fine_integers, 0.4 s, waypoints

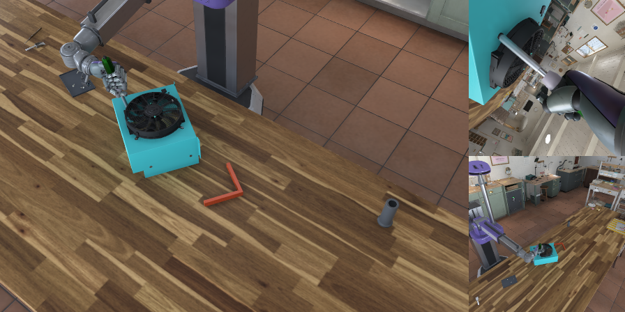R 779 299 260, 56 82 -10, -82 57 2, 0, tips 35 64 102, 19 32 75, 6 29 74, -8 27 69, -19 29 64. Base. Camera 1492 1259 1344, -51 -37 -77, -59 81 0
77861,29897,26044,-7865,15420,7429,0,3526,6435,10200,1853,3180,7470,569,2861,7373,-766,2655,6870,-1886,2875,6424,0,0,0

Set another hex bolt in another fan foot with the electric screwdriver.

76922,30368,26159,-8342,14886,6789,0,3422,6546,10131,1892,3115,7344,580,2921,7383,-787,2645,6839,-1638,2941,5747,0,-8,0
